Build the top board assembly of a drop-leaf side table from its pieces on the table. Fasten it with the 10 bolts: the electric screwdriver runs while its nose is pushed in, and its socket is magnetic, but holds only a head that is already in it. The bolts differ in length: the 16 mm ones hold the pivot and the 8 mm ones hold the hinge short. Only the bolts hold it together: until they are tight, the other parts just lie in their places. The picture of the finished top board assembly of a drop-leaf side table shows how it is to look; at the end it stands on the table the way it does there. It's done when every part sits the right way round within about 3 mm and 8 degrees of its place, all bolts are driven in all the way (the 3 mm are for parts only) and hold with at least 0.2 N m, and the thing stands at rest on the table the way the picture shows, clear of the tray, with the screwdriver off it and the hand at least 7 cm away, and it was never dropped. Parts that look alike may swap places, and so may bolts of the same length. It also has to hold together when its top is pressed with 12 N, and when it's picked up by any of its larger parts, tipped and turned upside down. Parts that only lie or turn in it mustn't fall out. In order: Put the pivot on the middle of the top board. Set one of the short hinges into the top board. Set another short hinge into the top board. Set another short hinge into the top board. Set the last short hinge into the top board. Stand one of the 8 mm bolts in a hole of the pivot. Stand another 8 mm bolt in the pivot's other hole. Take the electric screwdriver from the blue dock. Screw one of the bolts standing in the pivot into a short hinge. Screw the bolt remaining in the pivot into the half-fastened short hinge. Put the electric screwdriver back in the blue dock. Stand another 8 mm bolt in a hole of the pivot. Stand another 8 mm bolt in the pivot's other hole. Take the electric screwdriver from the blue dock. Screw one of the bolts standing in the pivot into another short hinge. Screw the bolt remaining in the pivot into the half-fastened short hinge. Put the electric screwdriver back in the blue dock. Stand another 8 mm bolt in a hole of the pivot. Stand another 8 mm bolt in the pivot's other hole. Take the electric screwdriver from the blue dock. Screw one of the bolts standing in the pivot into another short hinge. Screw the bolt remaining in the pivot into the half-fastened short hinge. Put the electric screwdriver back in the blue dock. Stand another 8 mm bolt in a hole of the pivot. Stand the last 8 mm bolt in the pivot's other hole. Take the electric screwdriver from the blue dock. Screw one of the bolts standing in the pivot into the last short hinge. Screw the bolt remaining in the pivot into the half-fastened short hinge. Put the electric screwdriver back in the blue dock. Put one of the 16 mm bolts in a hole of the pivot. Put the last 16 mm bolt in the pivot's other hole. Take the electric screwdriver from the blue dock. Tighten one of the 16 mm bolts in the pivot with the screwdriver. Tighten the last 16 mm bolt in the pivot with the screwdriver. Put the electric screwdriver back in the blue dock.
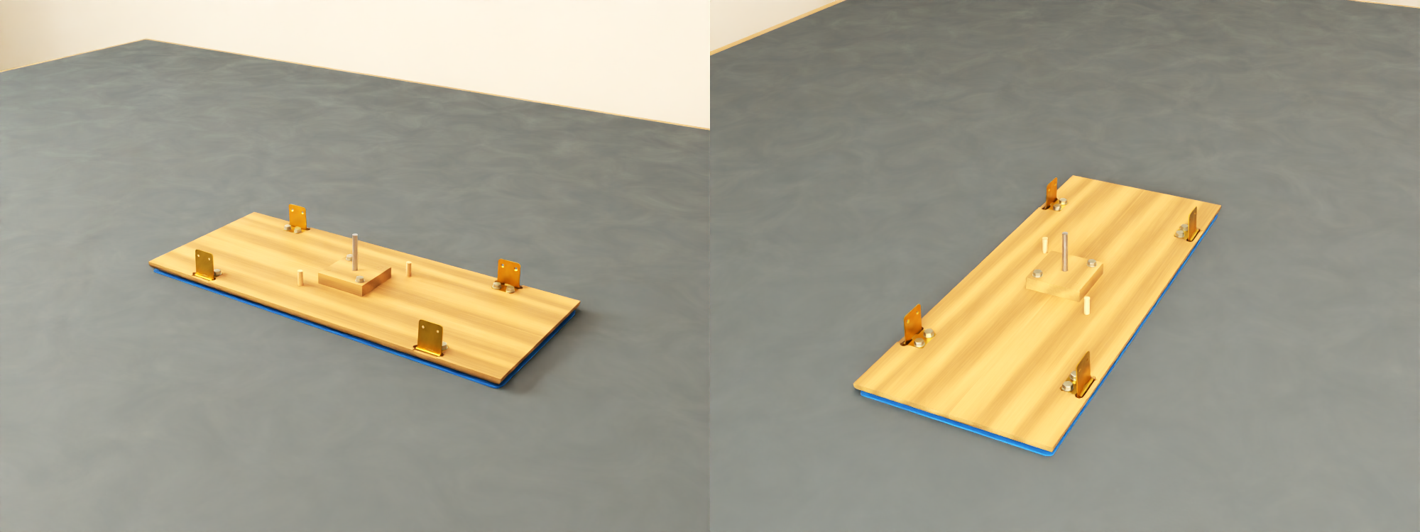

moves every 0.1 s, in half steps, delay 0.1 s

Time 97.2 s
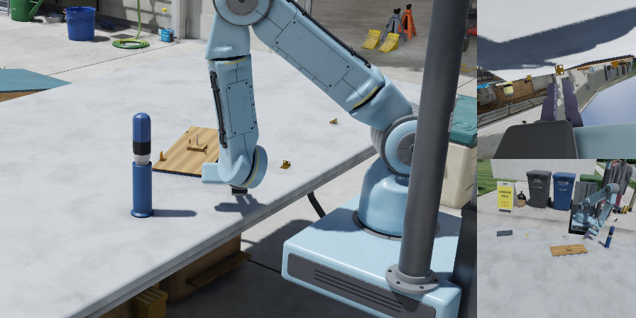C522 R505662623498554584400500498009e503553575

hold
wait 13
R500508508
R499518520501502499500
R499524520501504499500
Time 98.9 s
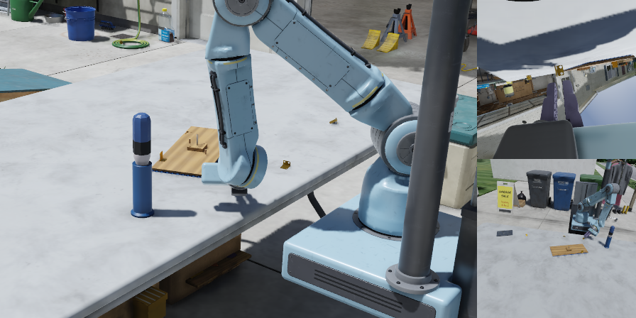C522 R505663625498554584400500498009e501555576

R500526508
R501520501
hold
hold
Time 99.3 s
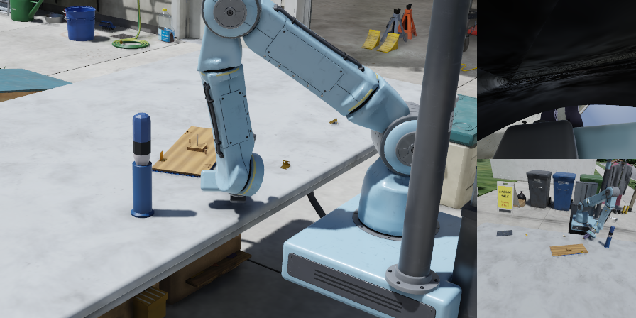C522 R505668627500553585400501500009e498560577

hold
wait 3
R499500499500500500490
R497500500
R496500501
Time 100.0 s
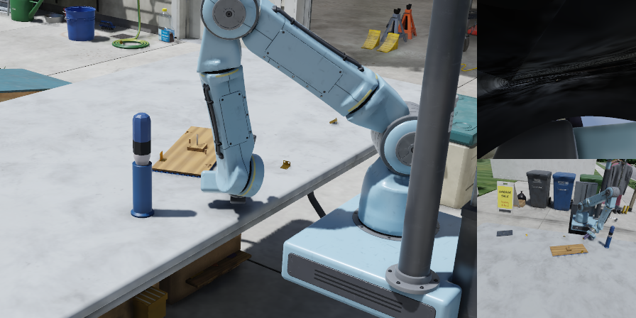C522 R505668626500553585400500500000e498560577

R496500501
hold
hold
hold
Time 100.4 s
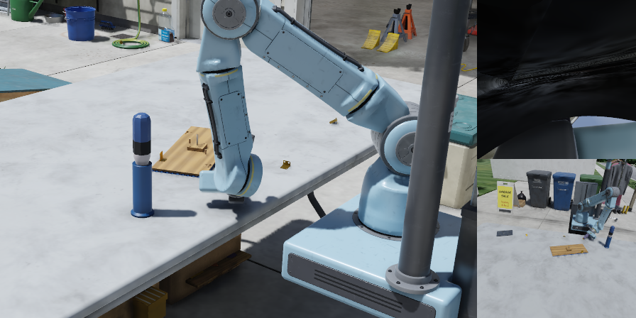C522 R504668627500553585400500500000e498560577

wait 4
R500490500499500501500
R501468501
R498450504487502501500
R494444508470504501500
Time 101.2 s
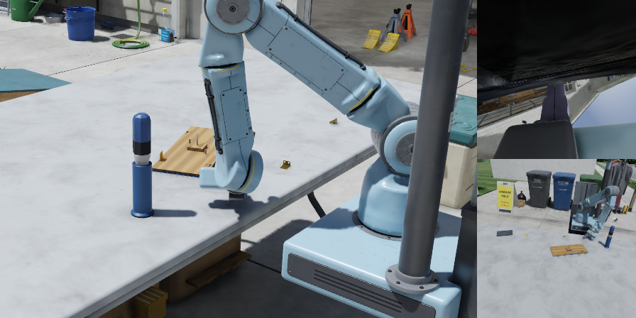C522 R504665627500554584400500500000e501556577

R492448518459506503500
R488460528455506504500
R485474534455504504500
R483486535455504504500
